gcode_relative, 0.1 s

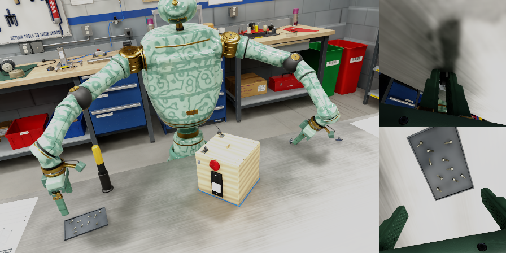R 532 -565 115, -1 -1 -100, 100 0 -1, 105. L 380 442 16, -44 -37 -81, 64 -77 1, 11. Base. Camera 1349 -297 730, -87 20 -46, 27 96 -9

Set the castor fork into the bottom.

T2 G91 G1 X0.6 Y0.1 Z0.5 A0.0 B0.0 C-0.2 S0.0
